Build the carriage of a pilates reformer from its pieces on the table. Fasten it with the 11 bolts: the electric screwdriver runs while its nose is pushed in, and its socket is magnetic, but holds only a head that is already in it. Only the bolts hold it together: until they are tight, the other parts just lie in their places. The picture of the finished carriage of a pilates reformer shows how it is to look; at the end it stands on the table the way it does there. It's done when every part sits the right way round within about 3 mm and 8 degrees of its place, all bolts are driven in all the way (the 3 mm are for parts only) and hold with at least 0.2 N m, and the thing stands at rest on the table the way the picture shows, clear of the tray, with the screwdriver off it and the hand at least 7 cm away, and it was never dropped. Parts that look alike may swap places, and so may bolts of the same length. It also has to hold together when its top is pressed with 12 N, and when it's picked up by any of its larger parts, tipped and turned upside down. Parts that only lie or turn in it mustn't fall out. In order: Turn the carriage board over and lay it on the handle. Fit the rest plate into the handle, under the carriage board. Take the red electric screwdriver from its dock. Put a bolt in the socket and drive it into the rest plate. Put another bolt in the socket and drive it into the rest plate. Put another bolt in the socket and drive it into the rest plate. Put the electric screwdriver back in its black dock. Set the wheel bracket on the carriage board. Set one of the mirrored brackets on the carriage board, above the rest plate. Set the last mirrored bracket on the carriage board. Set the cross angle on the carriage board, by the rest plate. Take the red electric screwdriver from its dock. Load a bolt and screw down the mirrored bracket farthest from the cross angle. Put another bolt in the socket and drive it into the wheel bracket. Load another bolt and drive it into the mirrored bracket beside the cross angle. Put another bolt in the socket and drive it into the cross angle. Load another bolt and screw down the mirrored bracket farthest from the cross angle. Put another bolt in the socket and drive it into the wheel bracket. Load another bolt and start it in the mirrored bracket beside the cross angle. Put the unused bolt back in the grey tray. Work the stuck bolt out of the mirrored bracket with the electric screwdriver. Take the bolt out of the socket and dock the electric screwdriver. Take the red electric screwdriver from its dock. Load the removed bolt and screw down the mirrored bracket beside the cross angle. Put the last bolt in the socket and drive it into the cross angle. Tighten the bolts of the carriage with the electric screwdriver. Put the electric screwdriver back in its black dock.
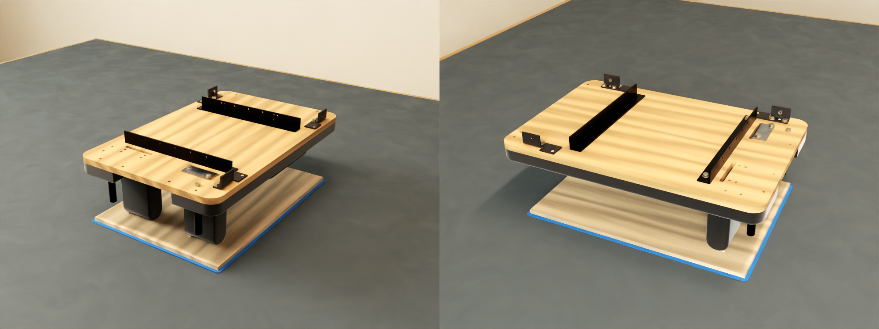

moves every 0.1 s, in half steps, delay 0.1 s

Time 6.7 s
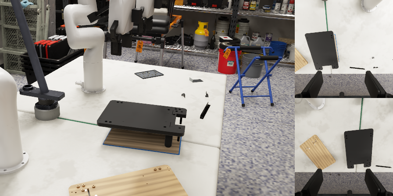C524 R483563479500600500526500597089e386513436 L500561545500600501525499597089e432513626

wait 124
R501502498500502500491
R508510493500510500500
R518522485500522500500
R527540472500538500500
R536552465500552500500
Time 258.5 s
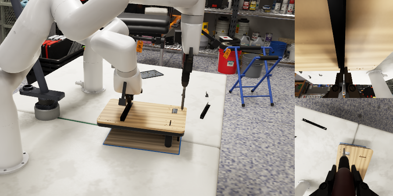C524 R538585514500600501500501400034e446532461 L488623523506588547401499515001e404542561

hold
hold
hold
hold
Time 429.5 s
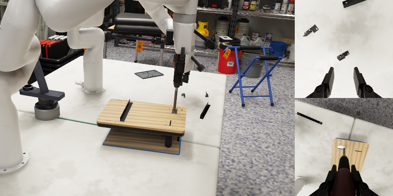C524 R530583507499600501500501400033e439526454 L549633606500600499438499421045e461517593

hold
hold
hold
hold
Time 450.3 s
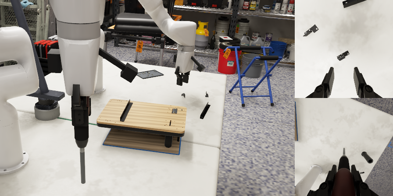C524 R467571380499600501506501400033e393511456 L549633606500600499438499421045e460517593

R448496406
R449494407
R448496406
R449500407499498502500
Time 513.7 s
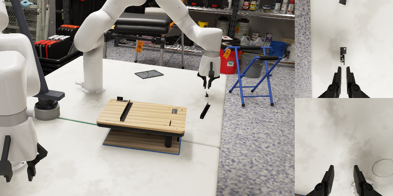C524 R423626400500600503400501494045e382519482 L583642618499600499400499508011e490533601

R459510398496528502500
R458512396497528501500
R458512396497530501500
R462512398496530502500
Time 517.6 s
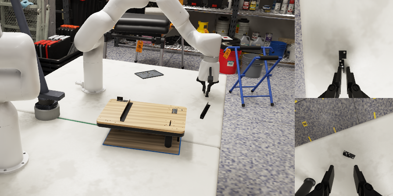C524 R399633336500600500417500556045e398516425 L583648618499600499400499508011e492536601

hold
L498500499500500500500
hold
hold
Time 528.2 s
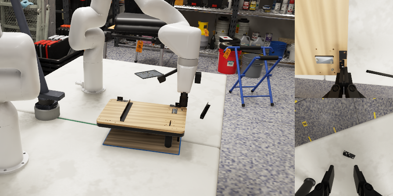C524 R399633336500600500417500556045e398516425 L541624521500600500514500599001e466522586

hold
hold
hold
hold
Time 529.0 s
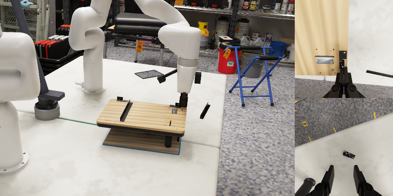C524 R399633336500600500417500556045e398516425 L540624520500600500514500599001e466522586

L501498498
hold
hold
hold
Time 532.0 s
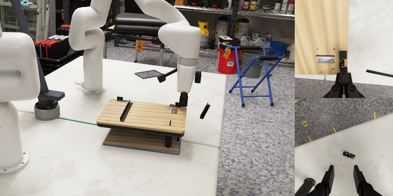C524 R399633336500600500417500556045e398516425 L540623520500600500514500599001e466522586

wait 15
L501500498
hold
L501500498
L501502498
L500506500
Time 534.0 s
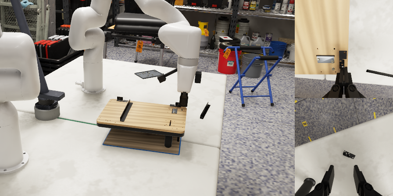C524 R399633336500600500417500556045e398516425 L541624520500600500514500599001e466522585

hold
L499506502
hold
hold
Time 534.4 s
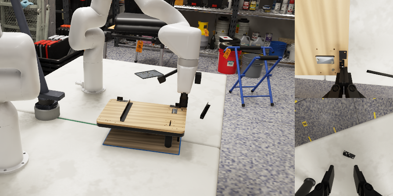C524 R399633336500600500417500556045e398516425 L541624520500600500514500599001e467522585

hold
hold
hold
hold
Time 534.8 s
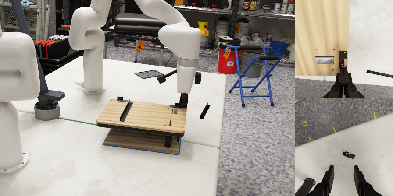C524 R399633336500600500417500556045e398516425 L541624520500600500514500599001e467522585

hold
hold
hold
hold
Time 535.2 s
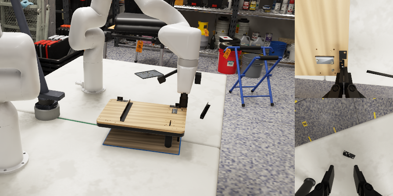C524 R399633336500600500417500556045e398516425 L541624520500600500514500599001e467522585

hold
hold
hold
hold
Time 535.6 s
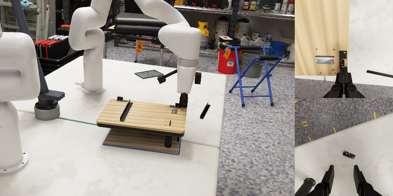C524 R399633336500600500417500556045e398516425 L541624520500600500514500599001e467522585

hold
hold
hold
hold
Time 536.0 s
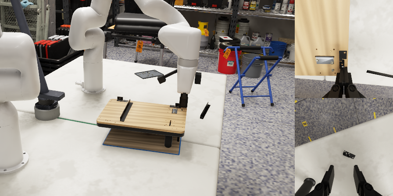C524 R399633336500600500417500556045e398516425 L541624520500600500514500599001e467522585

hold
hold
hold
hold
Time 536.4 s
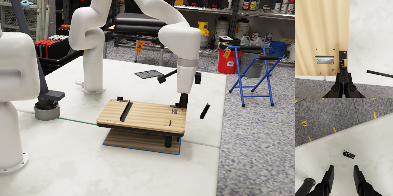C524 R399633336500600500417500556045e398516425 L541624520500600500514500599001e467522585

hold
hold
hold
hold
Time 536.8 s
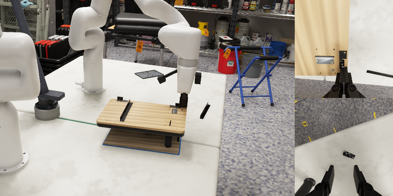C524 R399633336500600500417500556045e398516425 L541624520500600500514500599001e467522585

hold
hold
hold
hold
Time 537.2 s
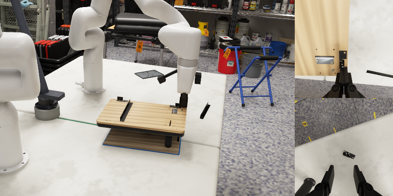C524 R399633336500600500417500556045e398516425 L541624520500600500514500599001e467522585

hold
hold
hold
hold
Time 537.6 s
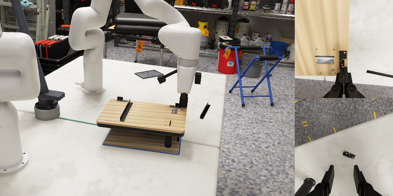C524 R399633336500600500417500556045e398516425 L541624520500600500514500599001e467522585

hold
hold
hold
hold
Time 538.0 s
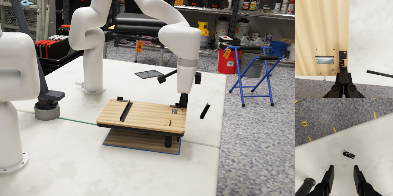C524 R399633336500600500417500556045e398516425 L541624520500600500514500599001e467522585

hold
hold
hold
hold
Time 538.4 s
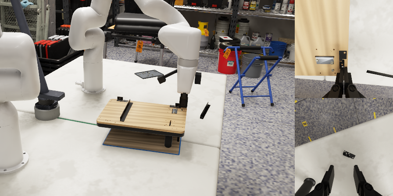C524 R399633336500600500417500556045e398516425 L541624520500600500514500599001e467522585

hold
hold
hold
hold
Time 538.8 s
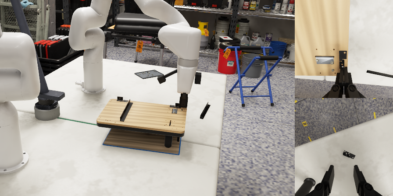C524 R399633336500600500417500556045e398516425 L541624520500600500514500599001e467522585

hold
hold
hold
hold
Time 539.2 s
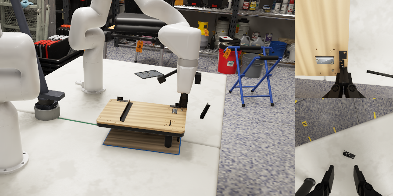C524 R399633336500600500417500556045e398516425 L541624520500600500514500599001e467522585

hold
hold
hold
hold
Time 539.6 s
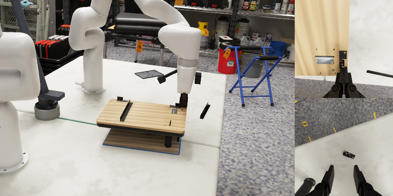C524 R399633336500600500417500556045e398516425 L541624520500600500514500599001e467522585

hold
hold
hold
hold
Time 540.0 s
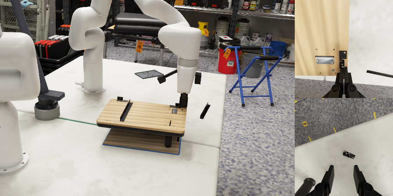C524 R399633336500600500417500556045e398516425 L541624520500600500514500599001e467522585

hold
hold
hold
hold
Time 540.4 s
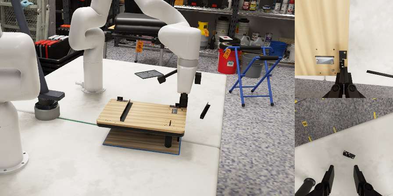C524 R399633336500600500417500556045e398516425 L541624520500600500514500599001e467522585

hold
hold
hold
hold
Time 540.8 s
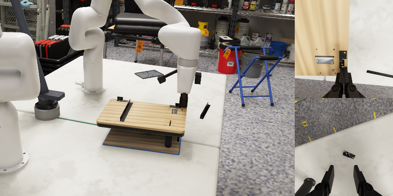C524 R399633336500600500417500556045e398516425 L541624520500600500514500599001e467522585

hold
hold
R499502502500494500466 L500502500500500500514
R496502502500484500500 L500502500500500500504
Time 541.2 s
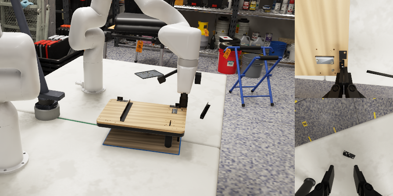C524 R399633336500600500415500553043e398516425 L541624520500600500514500599002e467522585

R495502504500472500500 L500500500
R494502503500458500500 L501492498
R493506505500444500500 L501482498
R487508506500434500500 L501470498
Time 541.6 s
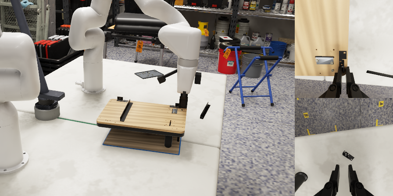C524 R397634337500600500402500521011e398516425 L541622520501600500514500599010e466522586

R488508509500426500500 L502466504500496500500
R486506508500426500500 L507464508502490501500
R489510507500430500500 L516470521500478500535
R490514506500438500500e487502495 L523482532500464500500
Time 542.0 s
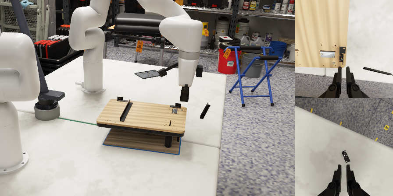C524 R394636338500600500403500476011e397516425 L542616522501600500506500600010e465520588

R493518505500450500500 L533500547502448501500
R495520504500466500500 L542514556500434500500
R499520502500480500500 L549528567500426500500
R496520502500492500500 L550538570499422502500
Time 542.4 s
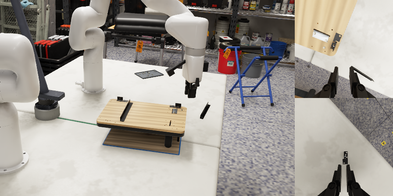C524 R393640339499600500414500450011e395517423 L550618534500600501462499592035e466521589

R498514499 L549538567499422502500
R500506500500500500500 L552536571500420500500
L553532572500422500500
L552532574500420500500e524516491
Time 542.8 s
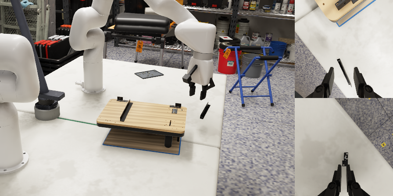C524 R393641339499600500414500449011e395517422 L562627551499600500413499550045e472523589

L546530568500426500500
L542528560500434500500
L534524549500448500500
L526518535500460500500
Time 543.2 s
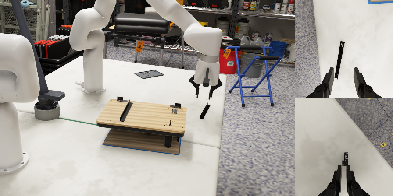C524 R393641339499600500414500449011e395517422 L569632562498600500401498510045e477527587

L514510520500476500500
hold
L501502503
hold
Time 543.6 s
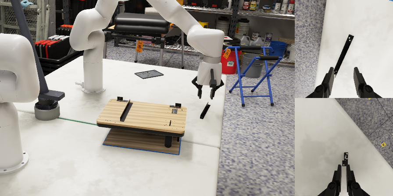C524 R393641339499600500414500449011e395517422 L571633565498600500400498499045e478528587

L500500500
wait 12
R500504500
R498510499
R498520499
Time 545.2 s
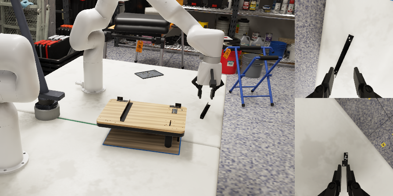C524 R393642339499600500414500449011e395518421 L571633565498600500400498499045e478528587

R498524496
R499522497
R501518498
R502510501
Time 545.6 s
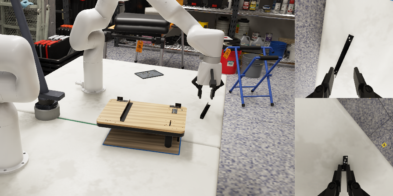C524 R393647338499600500414500449011e395519418 L571633565498600500400498499045e478528587

hold
R500500500
R500500500500500500489
hold
R500500500
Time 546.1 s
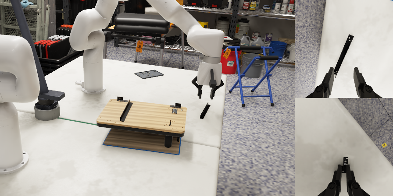C524 R393647338499600500414500449007e395520417 L571633565498600500400498499045e478528587

hold
hold
hold
hold
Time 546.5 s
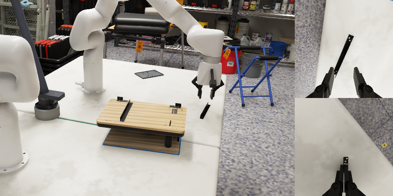C524 R393647338499600500414500449001e395520417 L571633565498600500400498499045e478528587

R500496500
R500488500
R500478500
R499470502
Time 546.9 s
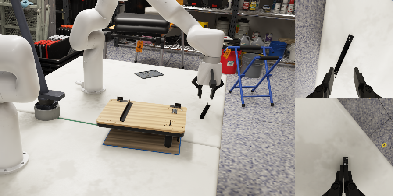C524 R393645338499600500414500449001e395519419 L571633565498600500400498499045e478528587

R499470502
R499476502
R502486501
R500494500
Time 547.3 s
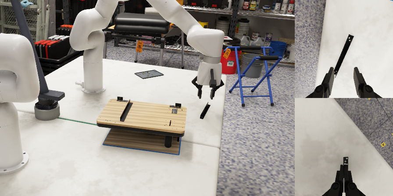C524 R393640339499600500414500449001e395517423 L571633565498600500400498499045e478528587

hold
hold
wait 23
R500492500
R502482501
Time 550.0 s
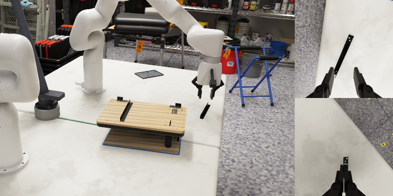C524 R393640339499600500414500449001e395517423 L571633565498600500400498499045e478528587

R502468504498498499500
R504460509500494500500
R511458520500482500500
R525458537500470500500
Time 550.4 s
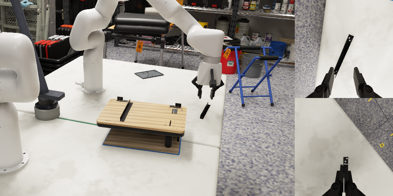C524 R394632341500600499418499443001e395514430 L571633565498600500400498499045e478528587

R536468557502454501500
R543474575502440501500
R549482588502430501500
R551488591500428500500
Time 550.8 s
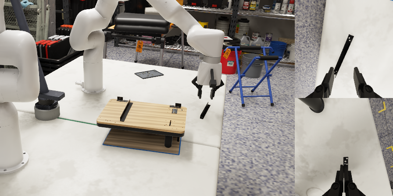C524 R402626355499600499447499415001e396511446 L571633565498600500400498499045e478528587

R557490594501426498500
R554492595501426498500
R557490594500426500500e484514597
R557490594502424501500
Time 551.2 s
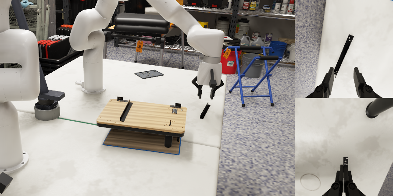C524 R414624376500600498499498400001e393513468 L571633565498600500400498499045e478528587

R556488592503426499500
R557488594503426499500
R557488594501426498500
R556488592501426498500
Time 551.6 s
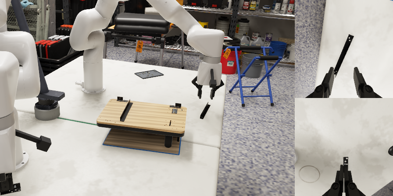C524 R426622395500600498552498414001e381521485 L571633565498600500400498499045e478528587

R554490591503428499500e426542536
R554488591503426499500
R555486593503424499500
R556486592503424499500
